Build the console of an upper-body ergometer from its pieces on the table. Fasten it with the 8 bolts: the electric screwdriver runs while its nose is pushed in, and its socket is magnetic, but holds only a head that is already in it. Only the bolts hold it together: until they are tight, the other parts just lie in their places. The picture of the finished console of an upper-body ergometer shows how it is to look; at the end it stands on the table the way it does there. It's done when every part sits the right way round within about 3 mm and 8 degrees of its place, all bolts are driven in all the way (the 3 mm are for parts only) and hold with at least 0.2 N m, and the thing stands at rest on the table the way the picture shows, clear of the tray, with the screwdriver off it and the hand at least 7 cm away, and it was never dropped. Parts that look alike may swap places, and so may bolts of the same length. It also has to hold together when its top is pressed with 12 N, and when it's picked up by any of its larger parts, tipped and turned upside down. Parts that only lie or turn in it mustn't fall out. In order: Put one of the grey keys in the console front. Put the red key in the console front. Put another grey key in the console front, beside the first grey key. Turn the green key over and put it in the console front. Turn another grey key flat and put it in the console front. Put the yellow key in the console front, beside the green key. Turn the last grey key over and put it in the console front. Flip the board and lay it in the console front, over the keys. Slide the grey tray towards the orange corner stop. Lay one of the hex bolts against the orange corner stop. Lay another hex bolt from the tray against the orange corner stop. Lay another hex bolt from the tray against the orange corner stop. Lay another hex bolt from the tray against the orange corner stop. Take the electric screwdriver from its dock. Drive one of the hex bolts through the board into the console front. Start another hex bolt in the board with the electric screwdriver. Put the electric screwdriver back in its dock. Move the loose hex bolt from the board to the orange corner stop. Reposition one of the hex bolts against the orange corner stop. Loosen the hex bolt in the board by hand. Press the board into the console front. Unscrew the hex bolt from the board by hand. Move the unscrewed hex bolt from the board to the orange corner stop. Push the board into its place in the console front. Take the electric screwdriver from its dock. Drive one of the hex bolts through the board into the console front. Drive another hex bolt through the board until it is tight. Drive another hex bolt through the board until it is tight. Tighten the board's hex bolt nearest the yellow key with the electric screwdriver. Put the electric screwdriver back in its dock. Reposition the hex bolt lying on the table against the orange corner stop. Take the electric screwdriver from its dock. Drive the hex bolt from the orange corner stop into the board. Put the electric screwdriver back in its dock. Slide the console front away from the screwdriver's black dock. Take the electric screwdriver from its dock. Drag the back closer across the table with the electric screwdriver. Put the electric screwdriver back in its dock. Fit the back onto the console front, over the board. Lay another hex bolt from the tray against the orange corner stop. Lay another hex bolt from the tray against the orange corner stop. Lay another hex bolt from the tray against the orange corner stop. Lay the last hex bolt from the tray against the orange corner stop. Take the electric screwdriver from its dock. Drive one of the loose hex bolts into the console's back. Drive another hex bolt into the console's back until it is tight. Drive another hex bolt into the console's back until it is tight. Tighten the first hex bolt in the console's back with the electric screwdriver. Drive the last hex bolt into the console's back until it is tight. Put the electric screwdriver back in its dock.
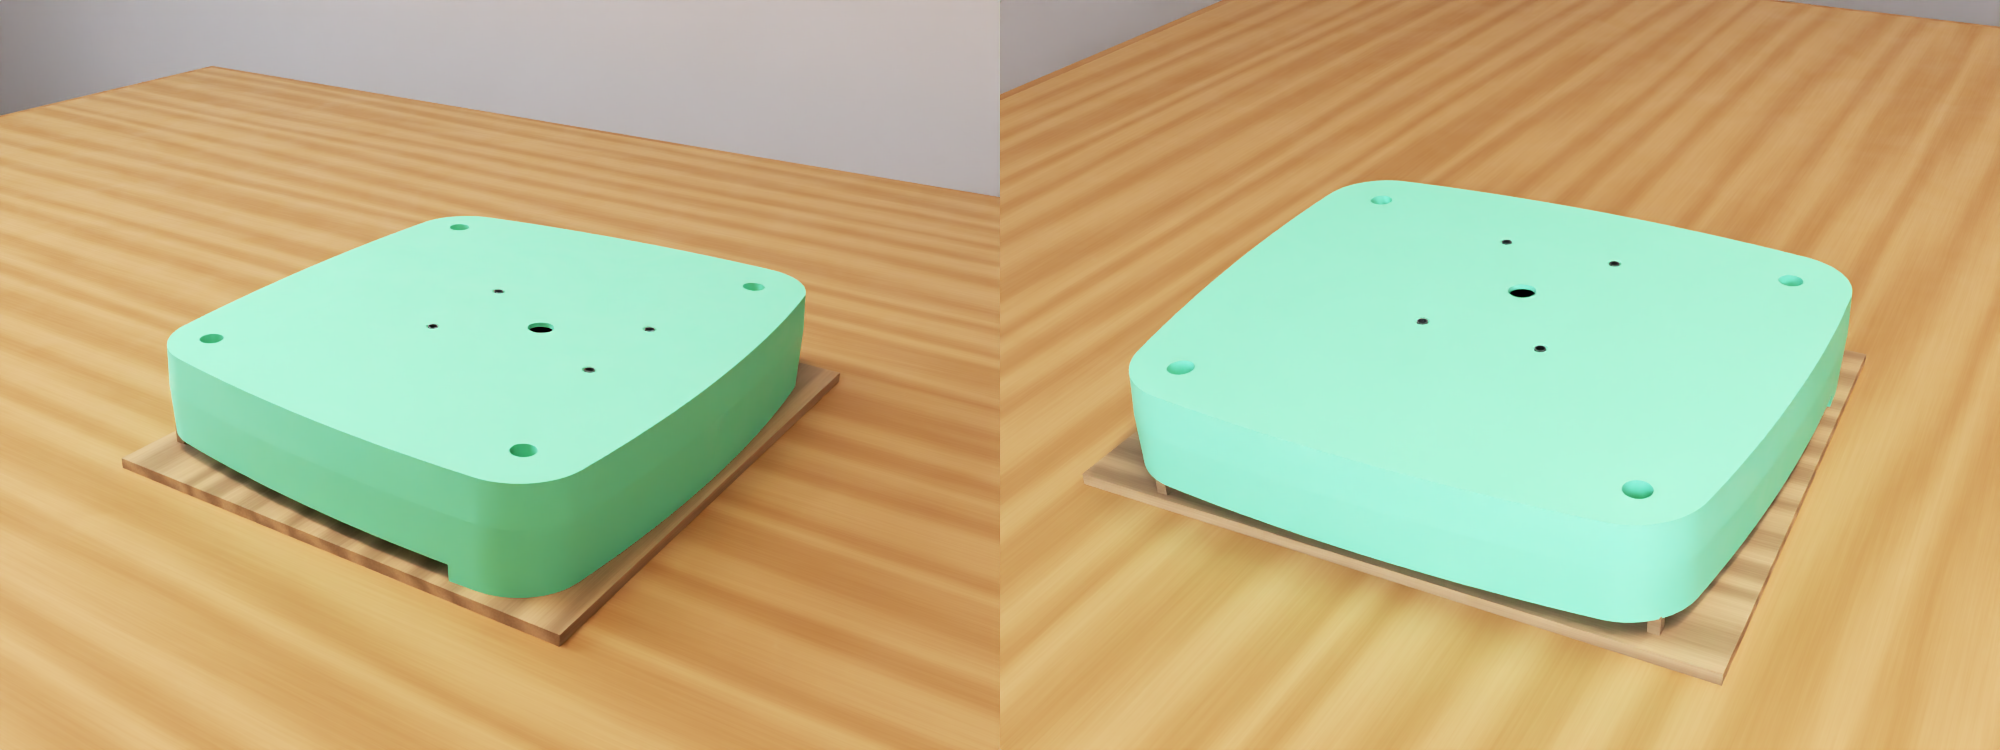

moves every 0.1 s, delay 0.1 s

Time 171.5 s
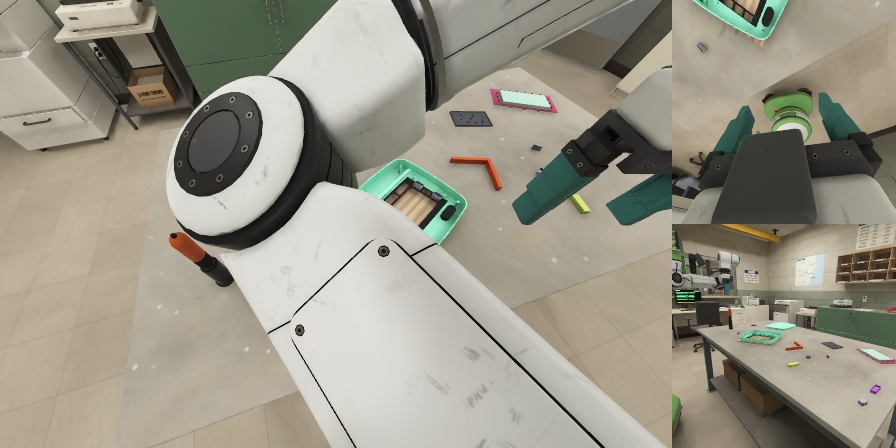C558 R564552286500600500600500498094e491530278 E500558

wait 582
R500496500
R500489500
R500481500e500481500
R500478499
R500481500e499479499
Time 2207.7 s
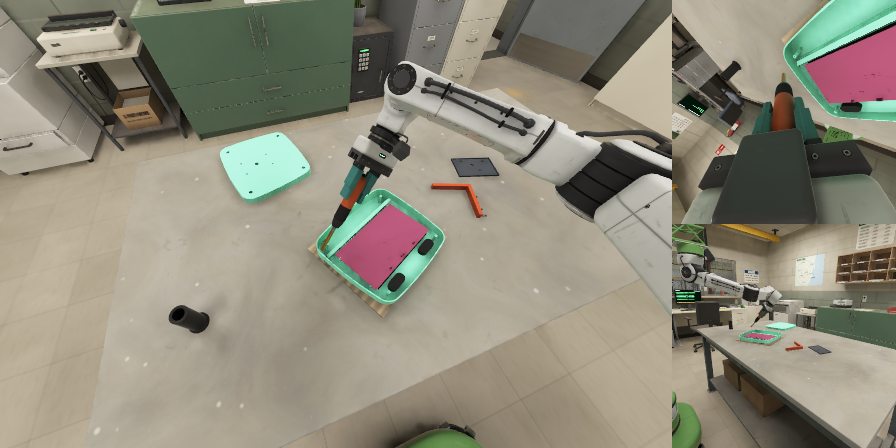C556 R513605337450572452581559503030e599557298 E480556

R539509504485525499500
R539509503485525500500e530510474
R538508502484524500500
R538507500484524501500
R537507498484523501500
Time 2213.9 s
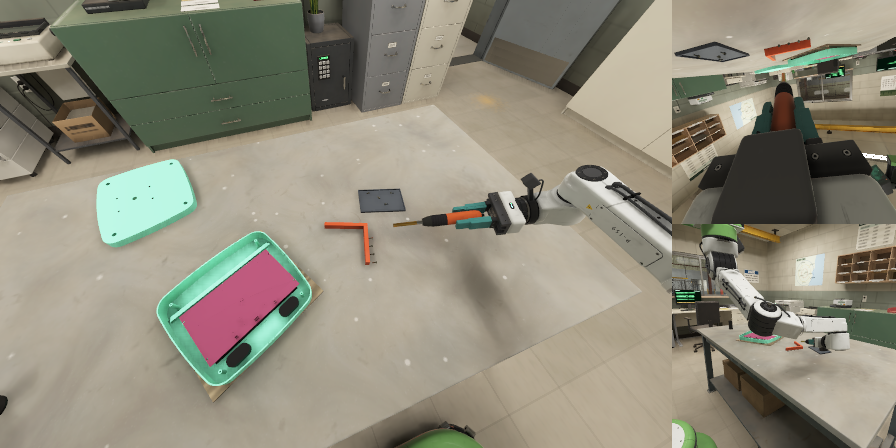C555 R577620335404529505495500400030e630573252 E480556

R496523500e491507508
R495518500
R495514500
R495513500
R496508500
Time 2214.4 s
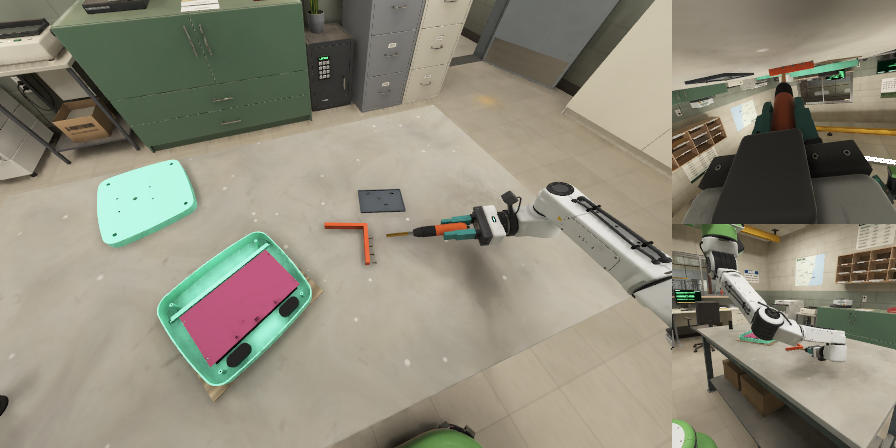C555 R575631335405529505494500400030e626577254 E480556

hold
R500499500
hold
hold
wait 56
R495499500
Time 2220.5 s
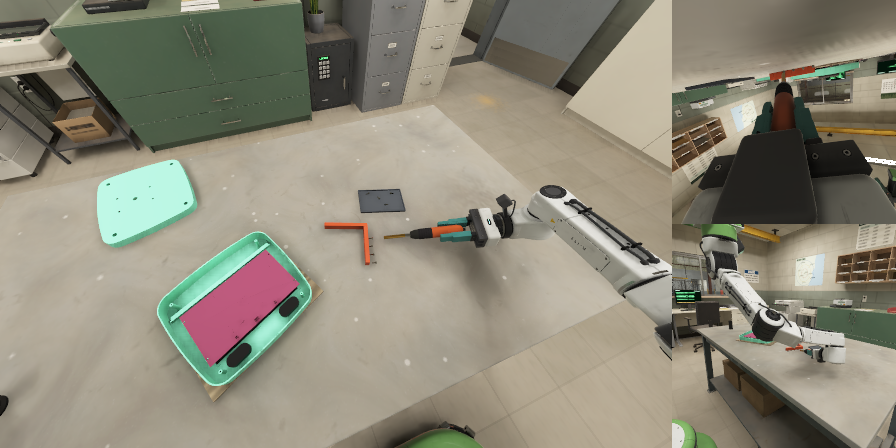C555 R574633335405529505494501400030e625578255 E480556

R488500499
R485501498500501501500
R486501498
R491500499500501501500
hold
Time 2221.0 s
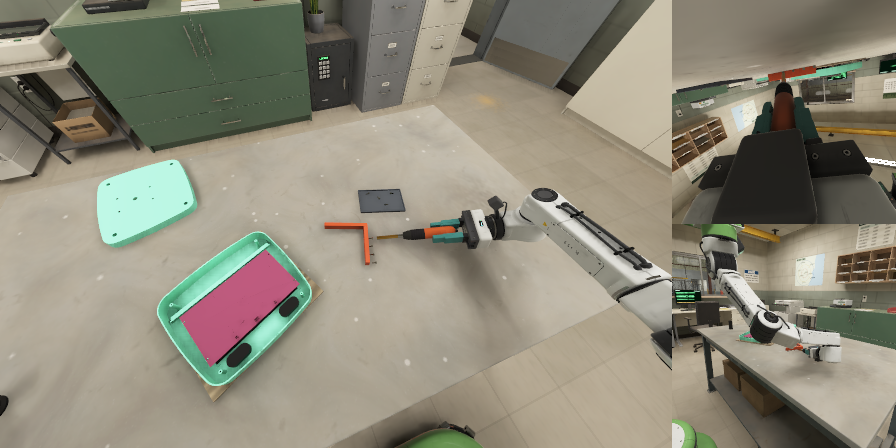C555 R568634335404529506493501400030e624580253 E480556

hold
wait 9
R499500500
R499501500
R499502500
R500502500
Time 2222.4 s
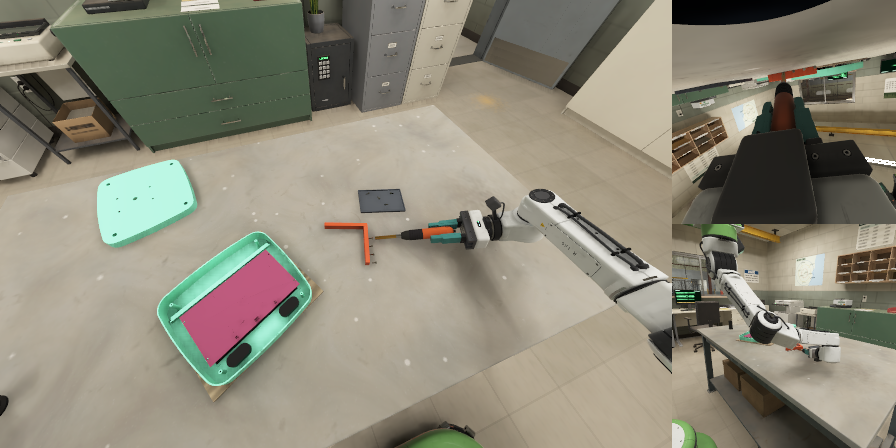C555 R568634335404529507493500400030e624580253 E480556

hold
R500501499
R500502499
R500499500
hold
